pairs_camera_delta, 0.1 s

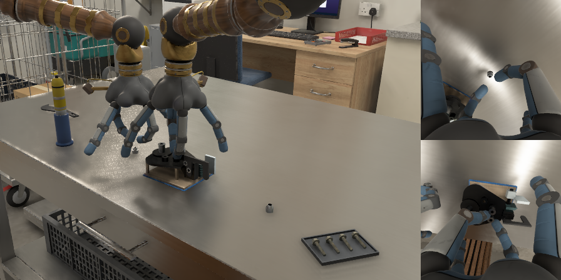R -81 21 1054, -6 93 36, 26 36 -89, 11, tips 0 -15 179, 116 0 177, 0 16 179, -116 0 177. L -203 0 1202, -1 93 37, -77 -25 59, 28, tips 0 24 163, 144 0 160, 0 -24 163, -146 0 157. Base. Camera 488, 1 -93 -37

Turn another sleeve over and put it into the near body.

R: position x=+1 y=-1 z=+0 grip=-11 thumb thumb_x=+0 thumb_y=+7 thumb_z=-4 index index_x=+0 index_y=+0 index_z=+0 middle middle_x=+0 middle_y=-10 middle_z=-6 ring ring_x=-1 ring_y=+0 ring_z=+1 | L: position x=+0 y=+0 z=+0 grip=-1 thumb thumb_x=+0 thumb_y=+0 thumb_z=+0 index index_x=+3 index_y=+0 index_z=-3 middle middle_x=+0 middle_y=+0 middle_z=+0 ring ring_x=+0 ring_y=+0 ring_z=+0 | base forward=+0 left=+0 turn_left=+0.0
